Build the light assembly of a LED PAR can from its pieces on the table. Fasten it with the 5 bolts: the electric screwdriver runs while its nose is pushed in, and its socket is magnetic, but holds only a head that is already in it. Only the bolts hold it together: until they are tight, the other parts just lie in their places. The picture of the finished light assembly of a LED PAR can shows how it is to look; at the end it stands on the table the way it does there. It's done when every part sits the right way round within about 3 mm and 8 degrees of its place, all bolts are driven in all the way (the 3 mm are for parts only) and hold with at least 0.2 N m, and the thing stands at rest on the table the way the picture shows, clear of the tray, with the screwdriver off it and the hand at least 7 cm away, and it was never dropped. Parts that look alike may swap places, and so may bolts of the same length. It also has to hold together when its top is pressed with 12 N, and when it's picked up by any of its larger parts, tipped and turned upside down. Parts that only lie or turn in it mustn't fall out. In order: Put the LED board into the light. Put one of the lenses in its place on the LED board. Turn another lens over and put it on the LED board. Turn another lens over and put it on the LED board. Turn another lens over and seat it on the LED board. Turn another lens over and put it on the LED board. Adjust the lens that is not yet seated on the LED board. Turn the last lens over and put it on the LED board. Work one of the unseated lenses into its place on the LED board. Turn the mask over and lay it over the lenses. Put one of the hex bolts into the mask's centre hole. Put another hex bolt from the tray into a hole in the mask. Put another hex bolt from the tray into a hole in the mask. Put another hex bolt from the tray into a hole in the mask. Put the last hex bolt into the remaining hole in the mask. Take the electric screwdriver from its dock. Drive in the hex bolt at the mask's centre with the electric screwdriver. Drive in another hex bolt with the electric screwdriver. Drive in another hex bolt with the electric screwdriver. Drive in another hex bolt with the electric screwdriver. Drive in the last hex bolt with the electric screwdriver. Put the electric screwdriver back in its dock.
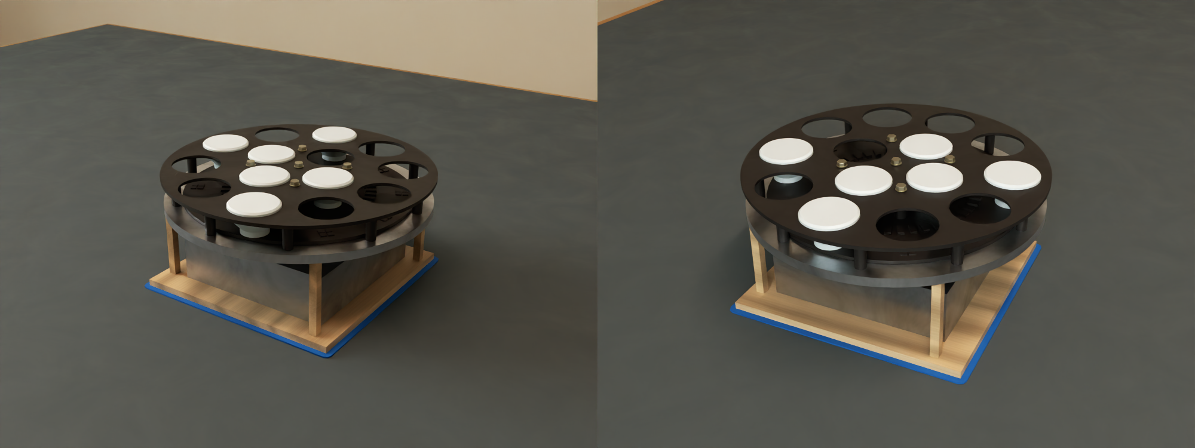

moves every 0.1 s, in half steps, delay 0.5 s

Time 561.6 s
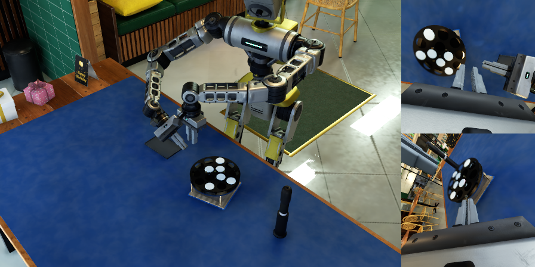C540 R485788577566542438426552457001e451748682 L492769567500600500433501575016e564712569

R511484480461494509500 L498508501
R507490487471498507500 L498508500
R504496493483500504500 L500508500
L502506500
hold
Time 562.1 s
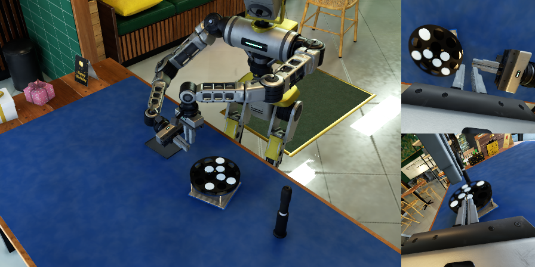C540 R488783570571517432430516430001e459759678 L490770568500600500433500575016e562712571

hold
hold
hold
hold
hold
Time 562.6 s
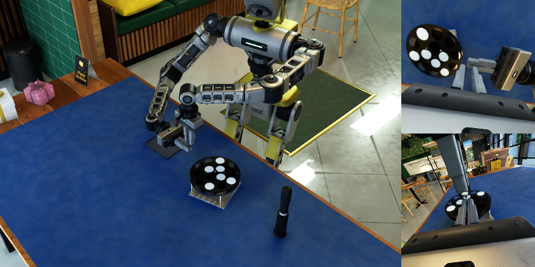C540 R490781568572507431431500428001e464763675 L490772568500600500433500575016e561714571

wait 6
L500504500500500500497
L500506500
L502512500
L502518500
L502520500
L502514500
L502508500
hold
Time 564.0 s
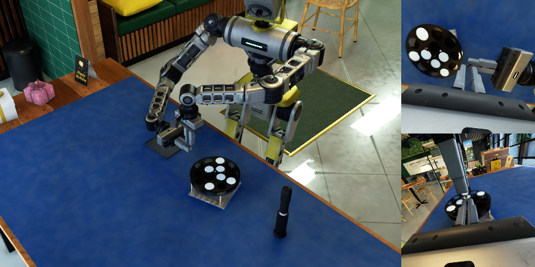C540 R490781568572508431431500428001e464763675 L490773568500600500433500575013e562714571

hold
L500500502500500500487
hold
hold
hold
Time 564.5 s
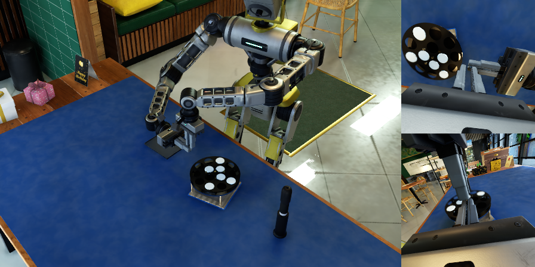C540 R490781568572508431431500428001e464763675 L490776568500600499433501575013e562716571

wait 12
R500498500500500502514
hold
R500500500
hold
R498500501
R497500503
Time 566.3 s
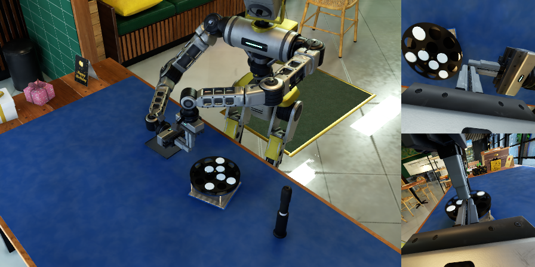C540 R490781568572508431431500428001e464763675 L490776569500600499433500575005e562716571

R492500506 L500500498
R489500512 L502500499
R482498516502500500500 L512502495
R478494521503500503500 L529504491
R474488529510502509500 L550508481
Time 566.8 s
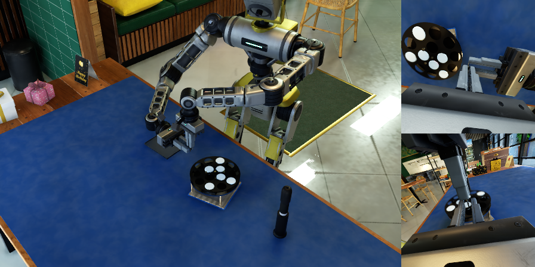C540 R490780568572508431431500427015e464763675 L490776569500600500433501575004e562716571

R470482540519506517500 L568512475
R465474549525508525500e439432563 L577518473
R459468556531512532500 L572522476
R454466561536516538500 L559524479
R451464564538518540500 L539526485
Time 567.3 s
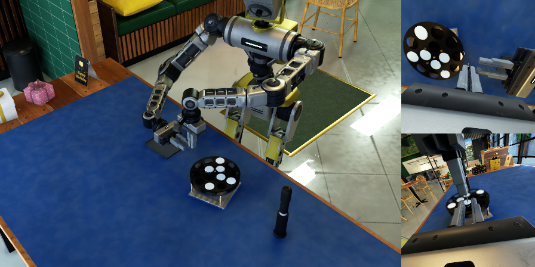C540 R486780571572510431431500428015e462762678 L493777568500600499433501575004e565716569

R451462564536518538500 L523528491
R451460564536520538500 L509528496
R451460564534520539500 L504524499
R449458566533522541500 L502516500
R448458568531524541500 L500508500
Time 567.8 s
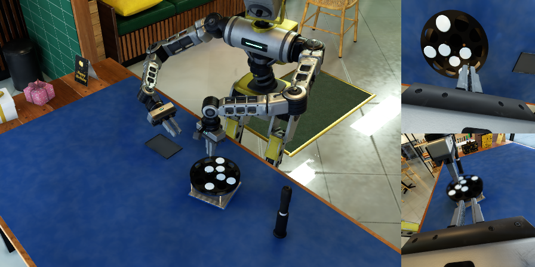C540 R476773585559543431424499435015e448743694 L511781561500600499433500575004e582718560

R450456568529524542500 L500504500
R453458565527522542500
R455460559524522537500
R461466548519518531500
R473474535515512522500
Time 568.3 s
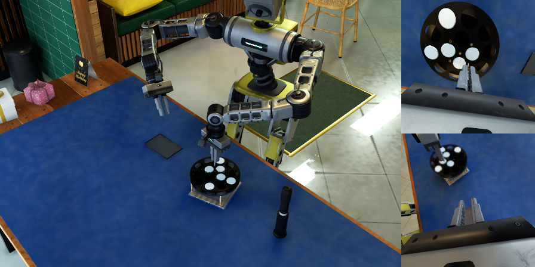C540 R463762602524579443416488448015e443723705 L514788560500600500433500575004e585721559

R485484521509508513500
hold
R498498501501500502500
hold
hold
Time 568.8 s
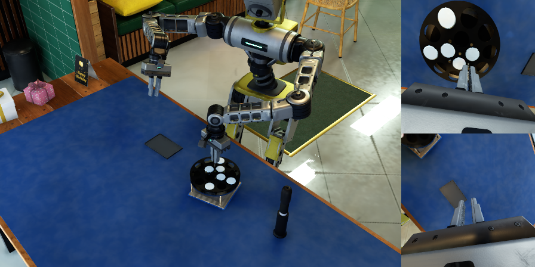C540 R450751618483590461414467461015e443716709 L514788560500600500433501575004e585721559

hold
hold
hold
hold
hold
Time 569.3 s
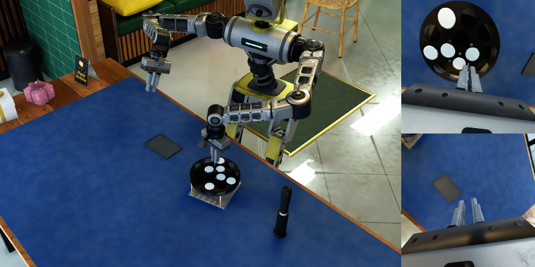C540 R448749621476591465415463462015e443715708 L514788560500600500433501575004e585721559

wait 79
L500502500
hold
L500504500
hold
L500504500
L500504500
L500504500
L500504500
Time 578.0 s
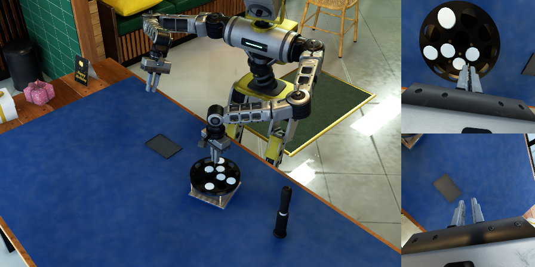C540 R448749621476591465415463462015e443715708 L514789560500600500433501575004e585721559

L500504500
L500504500
L500504500
L500506500
L500510500
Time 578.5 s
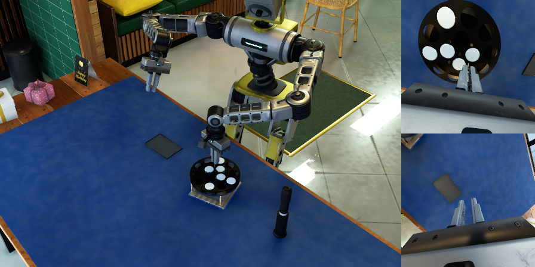C540 R448749621476591465415463462015e443715708 L514790560500600500433501575004e585722560

L498510500
L498510500
L500508500
L500508500
L500506500
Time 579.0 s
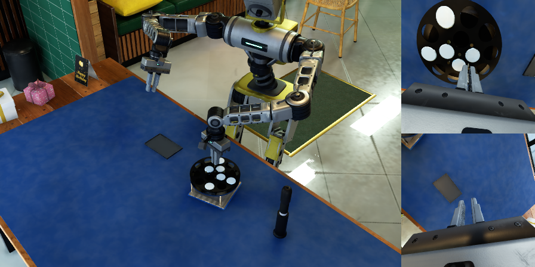C540 R448749621476591465415463462015e443715708 L514791560500600500433501575004e585722560

L500506500
L500504500
L500500500
hold
hold
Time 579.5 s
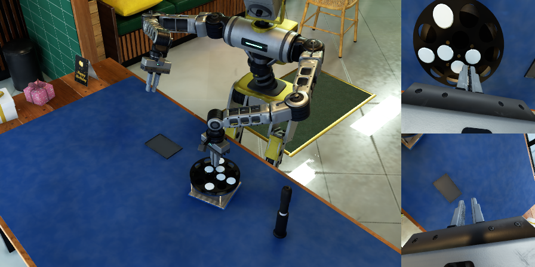C540 R448749621476591465415463462015e443715708 L514794560500600500433501575004e584724560

hold
hold
hold
hold
hold
hold
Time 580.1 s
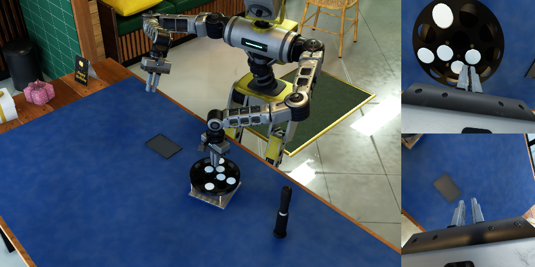C540 R448749621476591465415463462015e443715708 L514794560500600500433501575004e584724560

hold
hold
hold
hold
hold
hold
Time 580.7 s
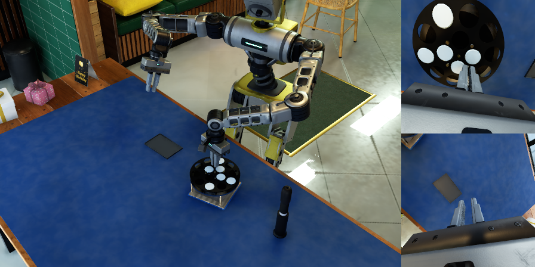C540 R448749621476591465415463462015e443715708 L514794560500600500433501575004e584724560

hold
hold
hold
hold
hold
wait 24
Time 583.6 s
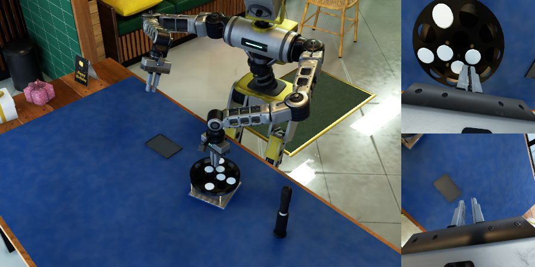C540 R448749621476591465415463462015e443715708 L514794560500600500433501575004e584724560

hold
hold
hold
hold
L501500502
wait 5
L500502500
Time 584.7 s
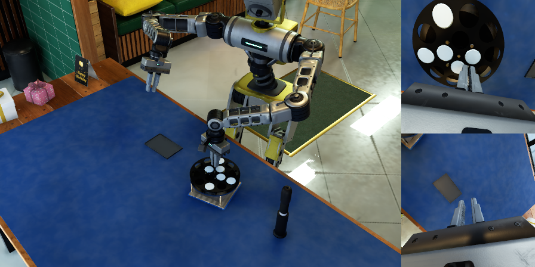C540 R448749621476591465415463462015e443715708 L514794560500600500433501575004e584724560

hold
L500502500
L500502500
L500504500
L500504502
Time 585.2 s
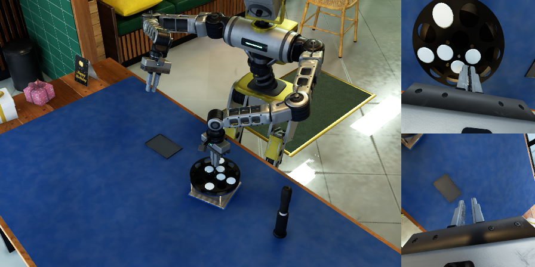C540 R448749621476591465415463462015e443715708 L514794560500600500433501575004e584724560

L500506502
hold
L500500500
hold
hold
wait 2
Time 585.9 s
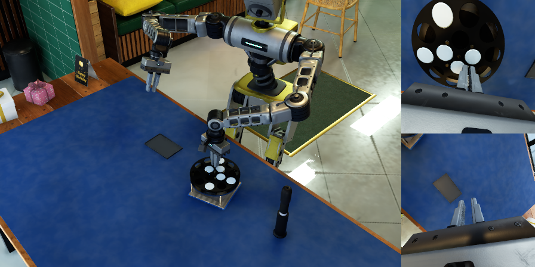C540 R448749621476591465415463462015e443715708 L514794560500600499433501575004e584724560

hold
hold
hold
hold
hold
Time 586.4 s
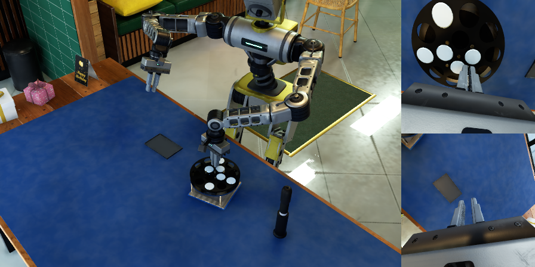C540 R448749621476591465415463462015e443715708 L514794560500600500433501575004e584724560

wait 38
L500500500500500500514
L500500502500500500509
hold
hold
hold
L500494498
L500488498
L500478500
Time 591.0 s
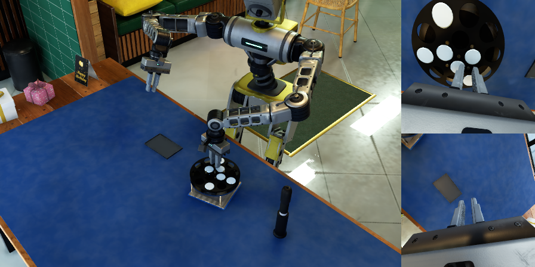C540 R448749621476591465415463462015e443715708 L514794561500600500433501575017e584724560

L502470500
L507458498
L513448491
L517436481
L523428475500500500540
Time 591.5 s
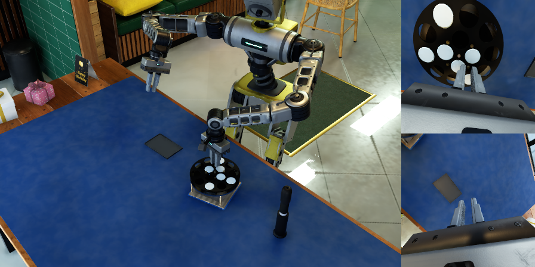C540 R448749621476591465415463462015e443715708 L514793561500600500434501575013e584724560

L531418466500500500540
L536414463500500498535
L531412464
L527414464
L533420459
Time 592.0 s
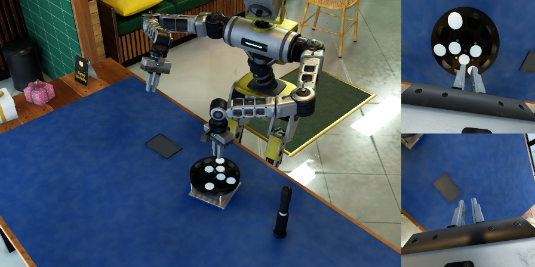C540 R448749621476591465415463462015e443715708 L517779558500600499433500575013e588718558

L542434453
L551454443500498500500
L557472434
L565488427
L568496426
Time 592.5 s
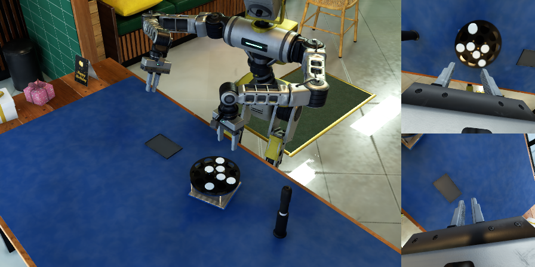C540 R448749621476591465415463462015e443715708 L525756548501600499433501574060e596707556

L568500424
L568500426500498500500
L568502426
L566506425
L564516423
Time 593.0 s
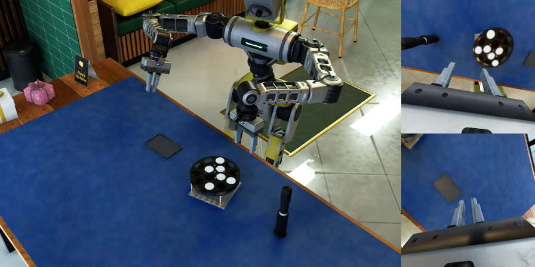C540 R448749621476591465415463462015e443715708 L540747532500600500433501574060e606703556

L559524426
L555526433
L548524446
L534516463498498500500
L520508478
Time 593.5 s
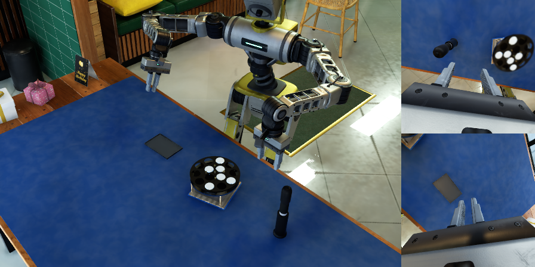C540 R448749621476591465415463462015e443715708 L558748512500600500432500573060e614704556

hold
hold
hold
hold
hold
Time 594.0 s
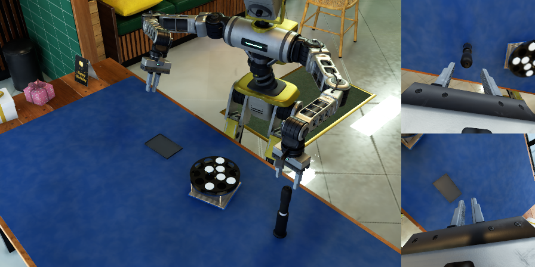C540 R448749621476591465415463462015e443715708 L571753498501600500431500573060e613706555

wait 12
L500504500
L498510500
L498524500
L500536502
L500546502
L498550500500500500486
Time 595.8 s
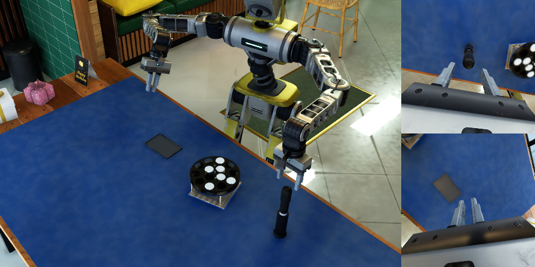C540 R448749621476591465415463462015e443715708 L571753497501600499431501573060e612706555

L496550499
L498542500
L500534500
L500530500
L500524500
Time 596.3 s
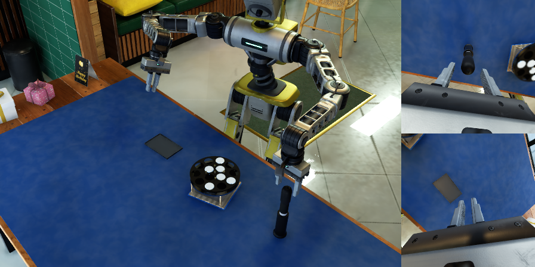C540 R448749621476591465415463462015e443715708 L571762497501600500431501573055e613709555

L500520500
L500516498
L499510498
hold
hold
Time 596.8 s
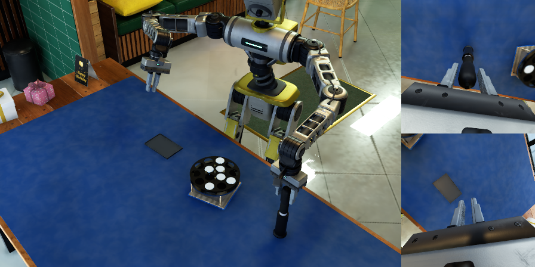C540 R448749621476591465415463462015e443715708 L571772497501600500431501573046e612714555

L502500500500500500460
L500500500500500500460
L500500500500500500490
L500500500500500500490
L500500500500500500490
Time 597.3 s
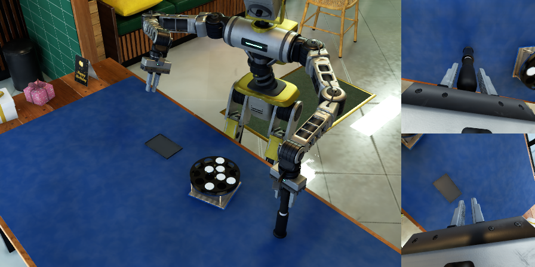C540 R448749621476591465415463462015e443715708 L570775497501600500431501573046e612715555

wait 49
L500498500
L500494500
L500482500
L502466499
L502450500
L500440502
L496430501
L494424501
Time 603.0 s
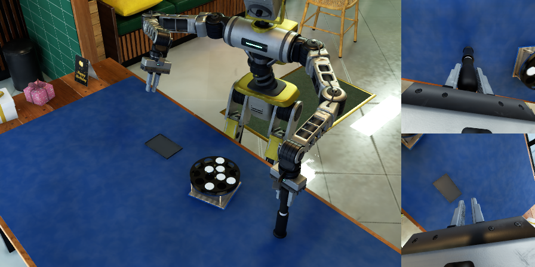C540 R448749621476591465415463462015e443715708 L571774497501600500431501573035e612715555

L496416499
L498412500
L493418511
L482432522500502500500
L466454537e503474503
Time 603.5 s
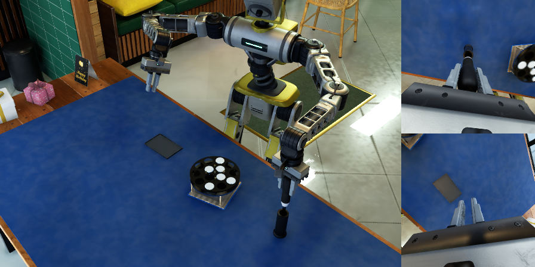C540 R448749621476591465415463462015e443715708 L570760497501600500431501573035e612710555

L451472548500504500500
L440490559500504500500
L429500569502504500500
L425508572502504500500
L425510572500506500500
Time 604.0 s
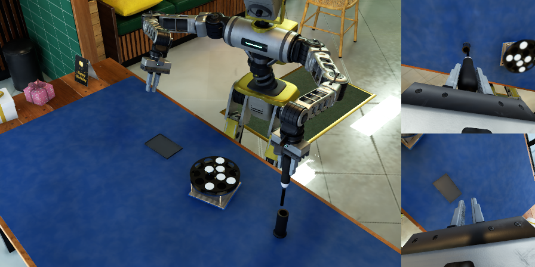C540 R448749621476591465415463462015e443715708 L568740500501600499432501573035e610701556

L426510575500506500500
L426508575
L426504575502504500500
L427502573500506500500
L425502570500506500500
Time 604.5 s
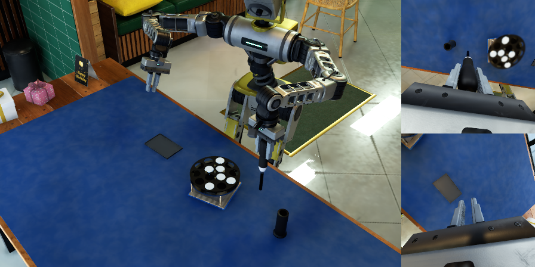C540 R448749621476591465415463462015e443714708 L550739517501600500435501576035e609699556

L426506568500504500500
L433508564500504500500e450494512
L443510556
L459514541500502502500
L471522528
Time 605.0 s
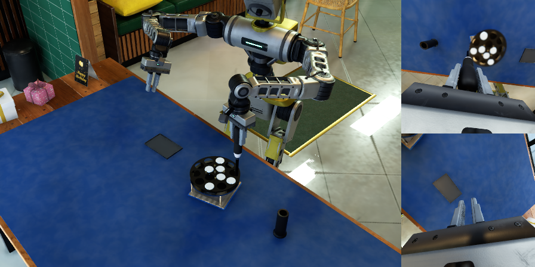C540 R448749621476591465415463462015e443714708 L530741536501600499438501579035e599700556

L484526515
L492526506
L500520500
L500510498
hold
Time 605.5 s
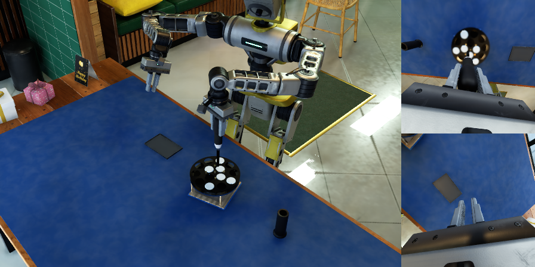C540 R448749621476591465415463462015e443715708 L515745550500600499440501580035e586700559

L500500500
hold
hold
hold
hold
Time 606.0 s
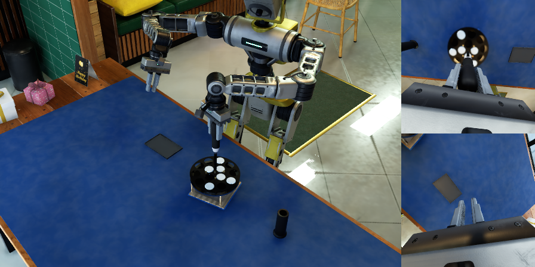C540 R448749621476591465415463462015e443715708 L513750552500600499440501580035e585703559

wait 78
L500500500
L498504500
L498508500
L498508500
L500508500
L500508500
L500510500
L500512500
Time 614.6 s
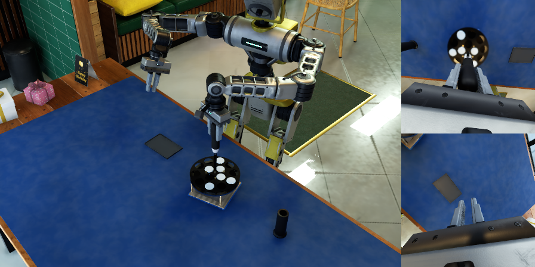C540 R448749621476591465415463462015e443715708 L513751551500600499441501580035e585703559

hold
hold
hold
L500508500
L500508502502500500500
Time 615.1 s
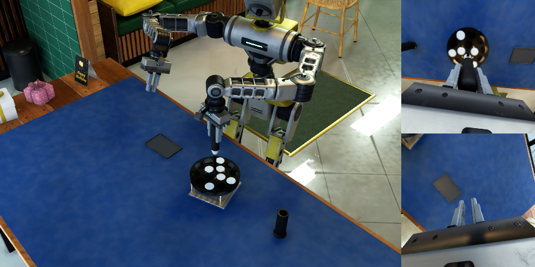C540 R448749621476591465415463462015e443715708 L513753551500600499440501580035e584704559

hold
L500508500
L500508500
hold
L500510502
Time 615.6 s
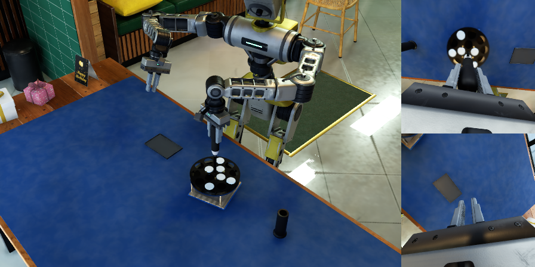C540 R448749621476591465415463462015e443715708 L513753551500600499440501580035e584704559

hold
hold
hold
hold
hold
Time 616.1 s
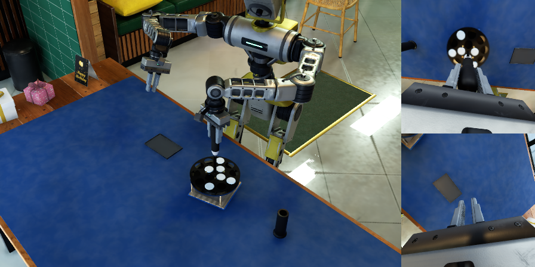C540 R448749621476591465415463462015e443715708 L513754551500600499440501580035e584704559

L500510500
hold
hold
hold
hold
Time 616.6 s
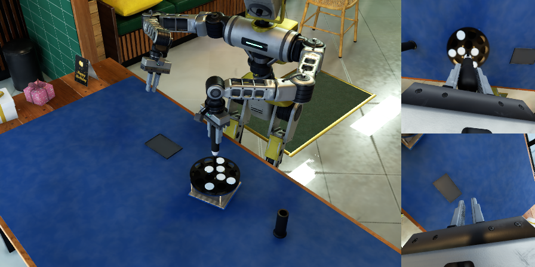C540 R448749621476591465415463462015e443715708 L513754551500600499440501580035e584704559

L500510502
hold
hold
hold
hold
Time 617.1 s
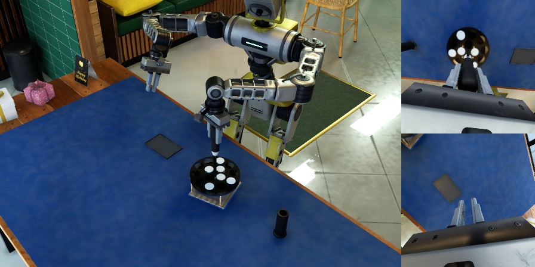C540 R448749621476591465415463462015e443715708 L513754551500600499440501580035e584705559

Le500522498
Re500504500
hold
L500510500
hold
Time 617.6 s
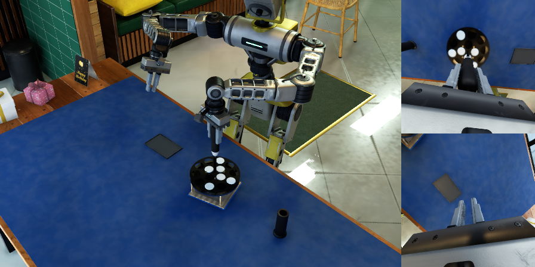C540 R448749621476591465415463462015e443715708 L513754551500600499440501580035e584705559

hold
hold
hold
L500510502
hold
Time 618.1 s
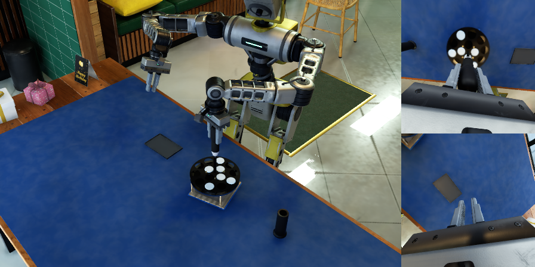C540 R448749621476591465415463462015e443715708 L513754551500600499440501580035e584707559

hold
hold
hold
hold
L500510502
